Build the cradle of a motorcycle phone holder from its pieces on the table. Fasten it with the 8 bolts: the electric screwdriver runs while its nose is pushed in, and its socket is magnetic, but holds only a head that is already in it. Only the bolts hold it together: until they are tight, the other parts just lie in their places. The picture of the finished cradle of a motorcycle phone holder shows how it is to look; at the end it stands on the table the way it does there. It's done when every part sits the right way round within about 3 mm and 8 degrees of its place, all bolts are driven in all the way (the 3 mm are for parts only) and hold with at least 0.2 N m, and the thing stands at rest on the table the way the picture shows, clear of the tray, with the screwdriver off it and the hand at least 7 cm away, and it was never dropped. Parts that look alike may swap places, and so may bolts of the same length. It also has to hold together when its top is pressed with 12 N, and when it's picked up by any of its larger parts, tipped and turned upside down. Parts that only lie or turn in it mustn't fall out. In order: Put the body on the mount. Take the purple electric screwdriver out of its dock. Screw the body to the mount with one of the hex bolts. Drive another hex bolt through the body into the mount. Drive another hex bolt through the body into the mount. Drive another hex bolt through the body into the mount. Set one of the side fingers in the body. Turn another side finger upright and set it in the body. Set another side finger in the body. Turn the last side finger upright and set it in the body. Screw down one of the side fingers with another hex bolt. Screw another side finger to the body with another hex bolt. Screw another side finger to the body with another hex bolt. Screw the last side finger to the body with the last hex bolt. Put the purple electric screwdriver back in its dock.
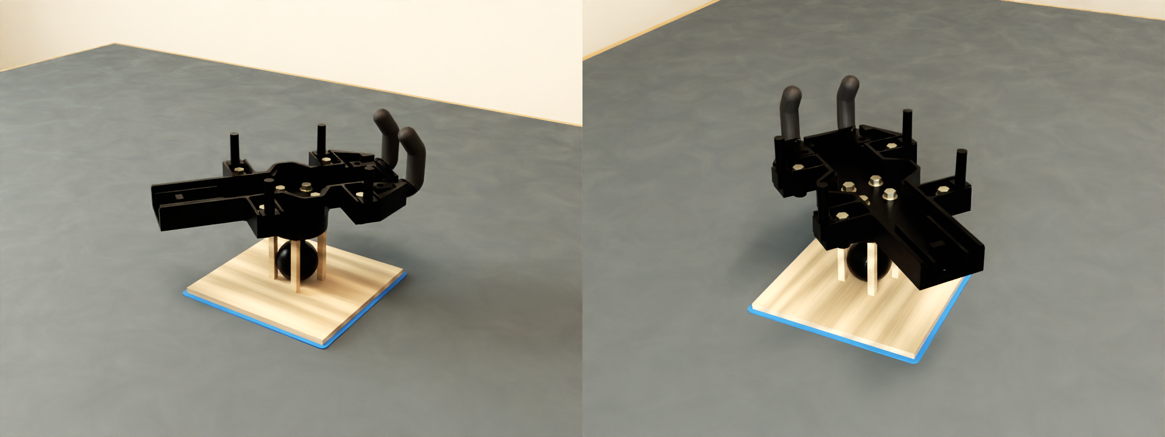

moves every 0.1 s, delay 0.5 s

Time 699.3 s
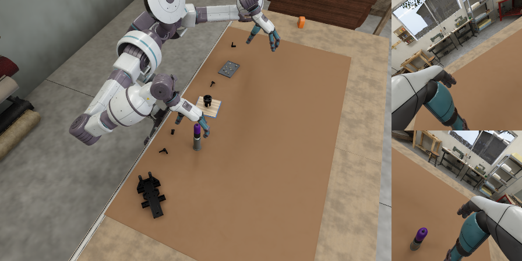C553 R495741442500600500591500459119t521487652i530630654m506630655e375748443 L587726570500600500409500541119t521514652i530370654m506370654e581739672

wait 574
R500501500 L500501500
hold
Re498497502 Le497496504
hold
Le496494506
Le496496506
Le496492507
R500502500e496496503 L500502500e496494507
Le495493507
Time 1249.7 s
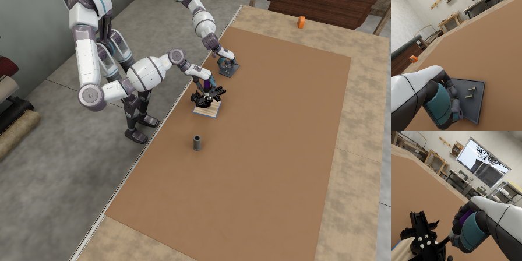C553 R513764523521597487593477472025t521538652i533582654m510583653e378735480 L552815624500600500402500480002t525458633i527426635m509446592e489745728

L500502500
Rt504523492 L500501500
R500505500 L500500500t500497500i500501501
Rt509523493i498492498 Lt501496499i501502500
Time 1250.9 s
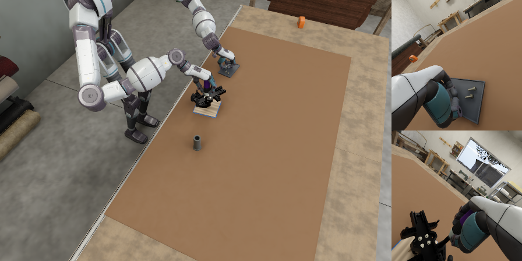C553 R513765523521597487593477472025t522537652i533582654m510584654e378735479 L551815624499600500402499480000t525452631i528431633m509446589e489745728

R500505500 Lt500493497m500500496
Lm500499497
L500500500t501493497
L500497500i501508496
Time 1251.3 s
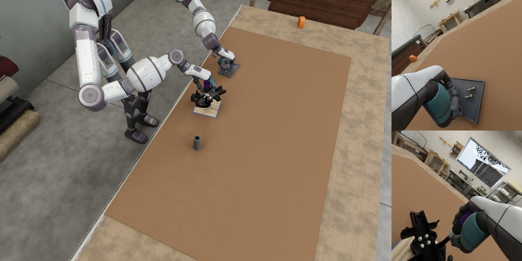C553 R513765523521597487593477472025t522537652i533583654m510584654e378735480 L551815624499600500402499480000t525451631i528432633m509446585e489745728

L500493500e503495502
L501489500
L501489500
hold
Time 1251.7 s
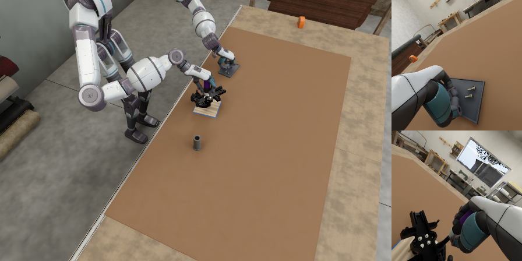C553 R513765523521597487593477472025t522537652i533583654m510583654e378735480 L551815624499600500402499480000t525451632i528432634m509445579e489745728

L500498500
hold
hold
hold
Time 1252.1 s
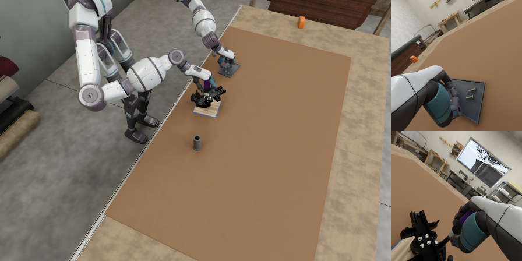C553 R513765523520597487593477472025t522537652i533583654m510583654e378735480 L551813624499600500402499480000t525451632i528432634m509445579e490744728

hold
hold
hold
Rm499487495
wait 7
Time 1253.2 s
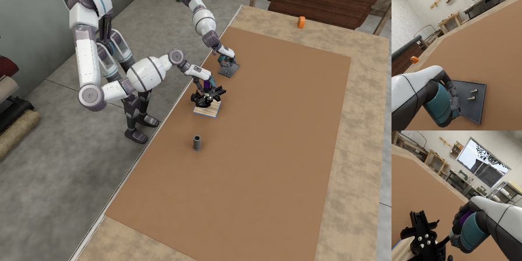C553 R513765523521597487593477472025t522537652i533583654m509583653e378735480 L551810624499600500402499480000t525451632i528432634m509445579e490743729

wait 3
R500504500
R500501500
R500497500
R500494500
R500491500501500500500
R500486501
R499483501t503523492m499488495
R499489501
R500494500
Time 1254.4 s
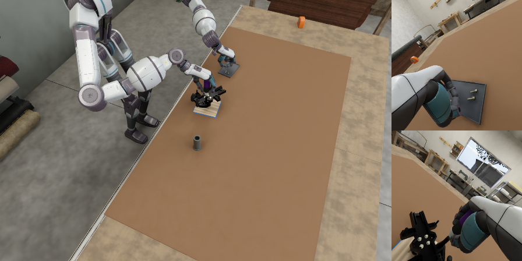C553 R513764523520597487593477472025t522537652i533583654m509583653e378735479 L551810624499600500402499480000t525451632i528432634m509445579e490743729

hold
R500499500
Rt502523492
hold
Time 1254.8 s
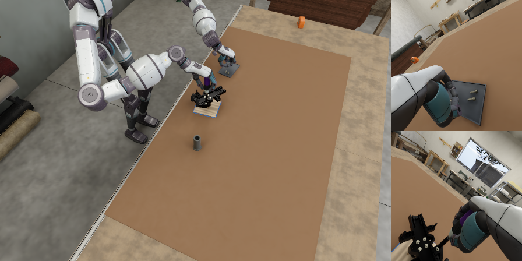C553 R513759523521597488593477472025t523537652i533583654m509583653e379734479 L551810624499600500402499480000t525451632i528432634m509445579e490743729

hold
hold
Rt502523492
hold
Rt501523492
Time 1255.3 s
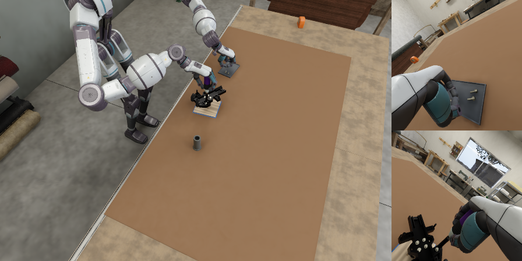C553 R513758523520597488593477472025t523537652i533583654m509583653e379733479 L551810624499600500402499480000t525451632i528432634m509445579e490743729

hold
hold
hold
hold
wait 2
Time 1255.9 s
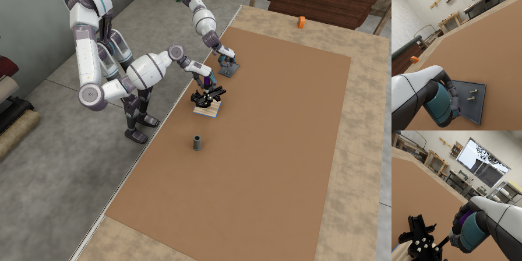C553 R513758523520597488593477472025t522537652i533583654m509583653e379733479 L551810624499600500402499480000t525451632i528432634m509445579e490743729

hold
hold
hold
hold
hold
Lt501493497
hold
hold
Rt501522492 Li502508495
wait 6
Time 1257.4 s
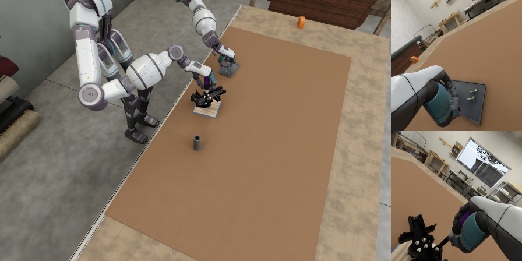C553 R513758523520597488593477472025t522537652i533583654m509583653e379733479 L551810624499600500402499480000t525451632i528432634m509445579e490743729

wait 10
Rt500522492
hold
Rt501522493
hold
Ri499491498
hold
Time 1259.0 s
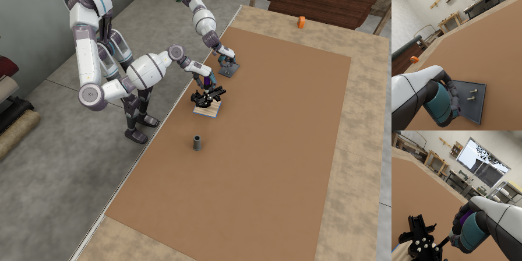C553 R513758523520597488593477472025t522537652i533583654m509583653e379733479 L551810624499600500402499480000t525451632i528432634m509445579e490743729

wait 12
R500498501 L500499500500501500500
R501495503500499500500 L500497500501505499500
R504490507500498501500 L500493499502510498500
R507484511501497501500 L499490499503516497500
R510478515501497501500 L499487498505521496500
R511475517501496501500t502523493e524493501 L499485497506526496500e506478516
R513472519501496502500 L499482494506529496500
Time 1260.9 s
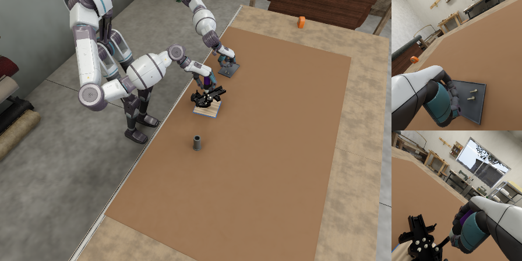C553 R513758523520597488593477472025t521537652i533582654m509583653e379733479 L551810624499600500402499480000t525451632i528432634m509445579e490743729

R514473520501496502500i499490497 L498482491507530495500
R515475523502495502500 L496483486507530495500
R515478524502495502500 L494483482506530496500e508481505
R516479525502496501500 L494482479506530496500
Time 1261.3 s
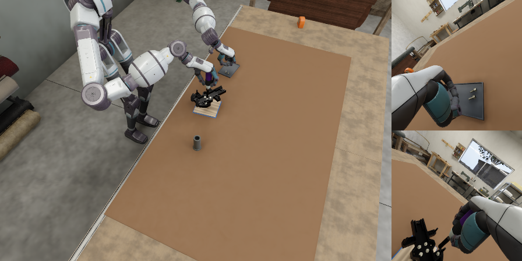C553 R516753527520598490594478475025t521537652i533582654m509583653e384732479 L551807624504600505400504501000t525451632i528432634m509445579e491739733

R518481527501496501500 L495482478506530495500
R518483528501495501500e532494511 L494484478506530496500
R518483528501495501500 L494484478506530496500
R517483527502496501500 L494483478506530495500e514478495
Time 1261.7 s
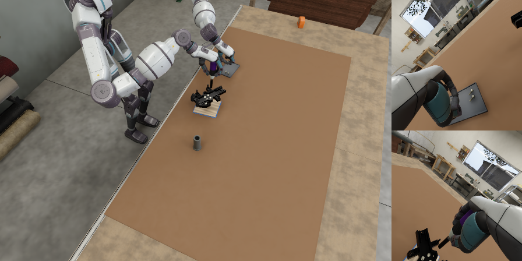C553 R521742536517598492596481481025t521537652i533582654m509583653e396730481 L551799620515598512410508543000t525451632i528432634m509445579e494731737

R518483527502496501500 L493483477506529495500
R518482527501495501500 L493481475506527492500
R518483529501495501500 L492481472505523488500t501493497
R518484529502495501500 L490481469504518483500
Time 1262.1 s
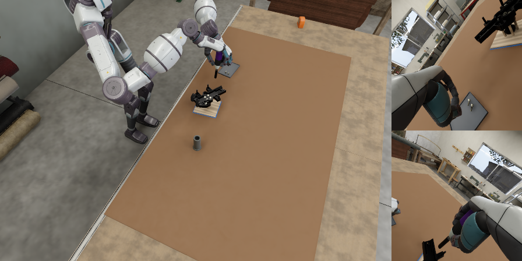C553 R528735547516599495598484487025t521537652i533582654m509583653e410728486 L549792611527596513436508577000t525451632i528432634m509445579e498724737

R518485527502496502500e527489516 L489481466502513478500
R516488522501496502500 L487481464500510473500
R512495518501496501500 L487481465499509470500
R507504513502496501500 L487482469498508470500
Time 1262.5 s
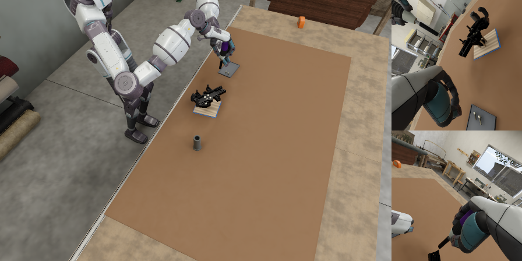C553 R536728558514599498599486493025t521537652i533582654m509583653e422725492 L547785602540591508473503596000t525451632i528432634m509445579e503717734

R504508506502496501500 L490479475498508469500e496522486
R501508502501497500500 L493478483498507470500
R500508500501498500500 L496479492498506473500
R500504500 L498483497498505478500
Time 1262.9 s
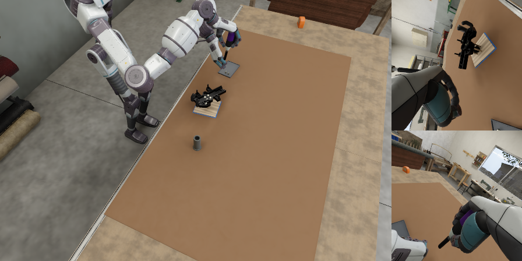C553 R543723569511599501599489499025t521537652i533582654m509583653e434721498 L544776588566575501494504600000t525451632i528432635m509445579e506720726

R500501500500499500500 L499488500499504484500
Rt503523492 L499495501500503491500
L500498501500501496500t502494497
hold
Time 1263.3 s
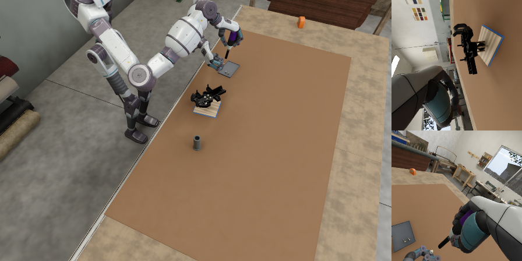C553 R545726573509600503600491504025t521537652i533582654m509583653e435723501 L541767577591541491508505600000t525450632i528432634m509445579e504729720

hold
hold
hold
hold
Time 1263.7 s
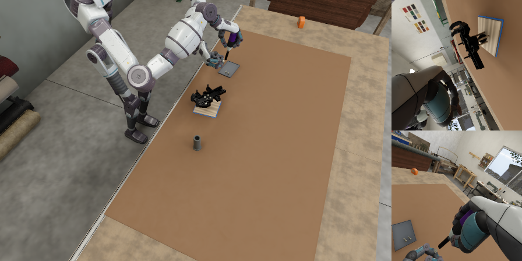C553 R545727573509600504599491505025t521537652i533582654m509583653e435724500 L541761576597520485514504599000t525450632i528432634m509445579e502732722

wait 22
Rt502522492
hold
hold
hold
hold
hold
hold
hold
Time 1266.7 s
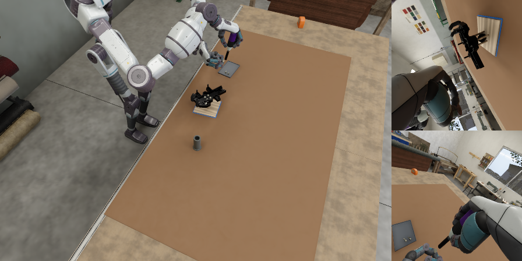C553 R545727573509600504599491505025t521537652i533582654m509583653e435724500 L541761576597518485515503599000t525451632i528432634m509445579e502732722

hold
hold
hold
hold
hold
hold
Rt501522493
hold
hold
hold
hold
Rt502523493
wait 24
R500499500500498500500
R500499501500495500500
R500499502501490500500
R500499502501484500500
R500500502501481500500
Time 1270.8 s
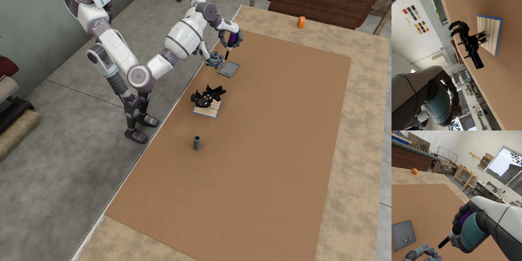C553 R545727573509600504599491505025t521537652i533582654m509583653e435724500 L541761576597518485515503599000t525451632i528432634m509445579e502732722

R500500502501480500500
R500501503502481500500
R500500502502485500500
R500500501501490500500
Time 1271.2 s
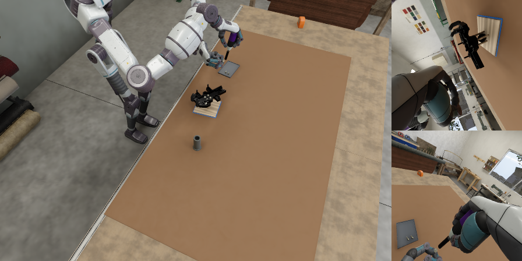C553 R545727573508600505598491515025t521537652i533582654m509583653e434724500 L541761576597518485515503599000t525451632i528432634m509445579e502732722

hold
hold
hold
R500499500
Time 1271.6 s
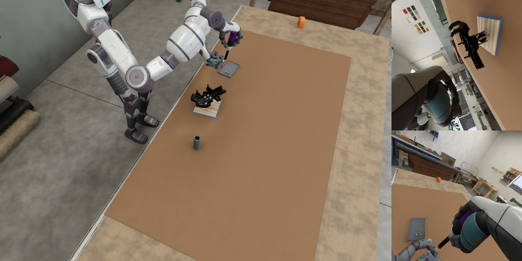C553 R545728575506599509591491541025t521537652i533582654m509583653e433723499 L541761576597518485515503599000t525451632i528432634m509445579e502732722

hold
hold
hold
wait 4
R494500501500500497500
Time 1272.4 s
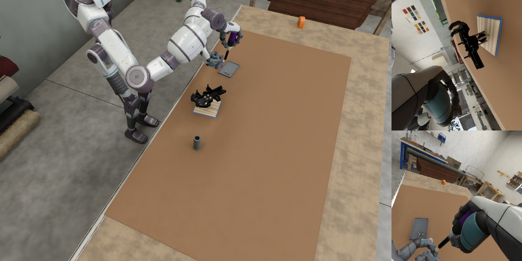C553 R545728575506599509588490547025t521537652i533582654m509583653e434723499 L541761576597518485515503599000t525451632i528432634m509445579e502732722

R488502502499499495500e486505491
R488503502499499495500
R494502501 L499498500500500499500
R499502500
R501501500
R501501500500499500500
R499500500500498500500 L500500500
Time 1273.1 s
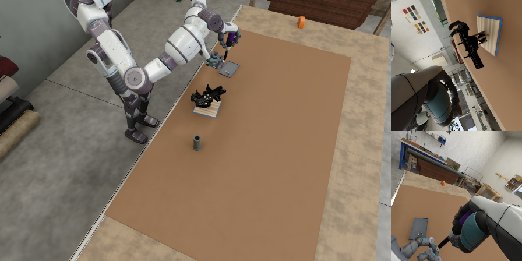C553 R543729575510599509587487547025t521537652i533582654m509583653e431724497 L541761576597519485515503599000t525451632i528432634m509445579e502732722

R497500500500497499500
R495500500500496497500
R492500501500494494500
R489501501500493492500
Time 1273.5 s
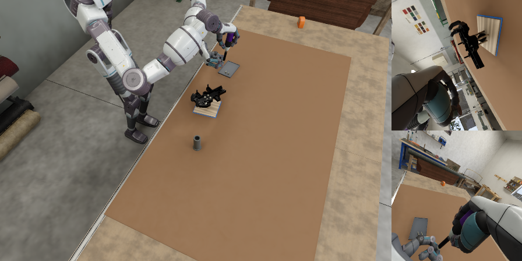C553 R542730575511599509587486547025t521537652i533582654m509583653e429725497 L541760576597518485515503599000t525451632i528432634m509445579e502732722

R488501501499493490500t503523492
R488501501499493489500
R491500501499495492500
R496499500
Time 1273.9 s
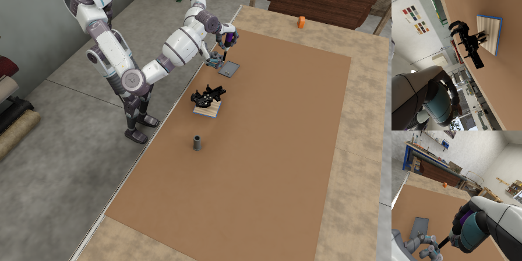C553 R541730575514599509584484552025t521537652i533582654m509583653e428726496 L541760576597518485515503599000t526451632i528432634m509445579e502732722

hold
hold
R500499500501500500500
hold
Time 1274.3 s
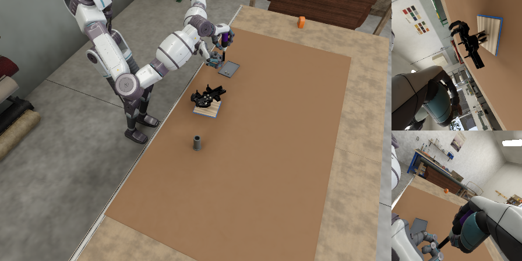C553 R537731576527596509575473560025t522537652i533582654m509583653e421730493 L541760576597518485515503599000t526451632i528432634m509445579e502732722

R499498500 Lt501495498i501507496
Lt500498499i500503498
Rt502523493 L500501500t500501500i500499500
hold
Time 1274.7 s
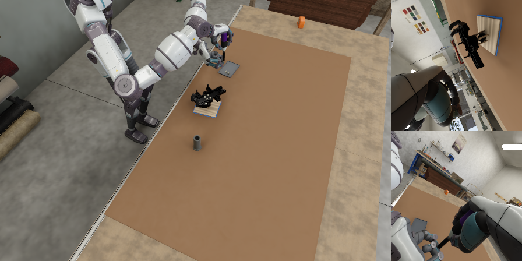C553 R537731576528596509575472561025t522537652i533582654m509583653e419731492 L541760576597518485515503599000t526451632i528432634m509445579e502732722

Lt500501500
Lt500501500i500498500
Lt500502500i500498500
hold
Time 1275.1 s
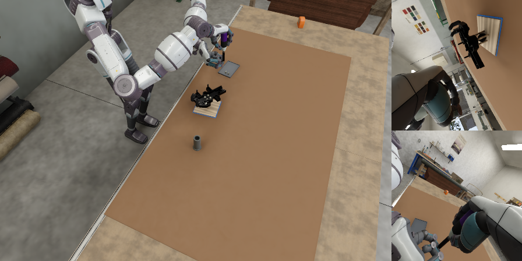C553 R537731576528596510575472560025t522537652i533582654m509583653e419731492 L541760576597518485515503599000t526451633i528432634m509445579e502732722

hold
L500501500t500503500i499497500m500501503
L500502500t499504500i499496500m500500507
Rt501523492 L500506500i499497501m500500507e500499499
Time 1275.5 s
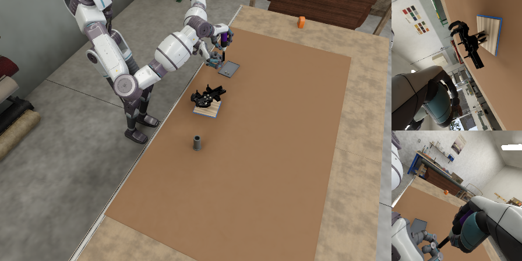C553 R537731576528595510575472560025t522537652i533582654m509583653e419731492 L541761576597518485515503599000t525452633i528431634m509445579e501732722

L500509500i499498501m500500508
L500511500m500500507
L500512500m500501505
L500508500m500500503
hold
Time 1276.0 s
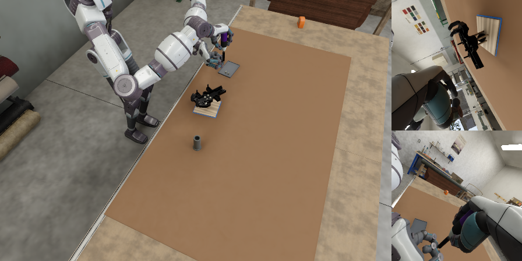C553 R537731576528595510575472560025t522537652i533582654m509583653e419731492 L541761576597518485515503599000t525456633i528427634m509445582e501732722

hold
hold
hold
hold
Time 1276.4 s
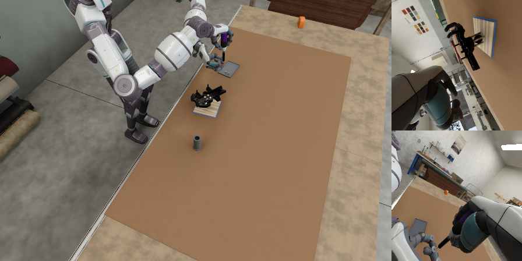C553 R537731576528596510575472560025t521537652i533582654m509583653e418731492 L541765576597518485515503599002t525458633i527425635m509446591e501734722

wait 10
Rm500489496
hold
hold
hold
hold
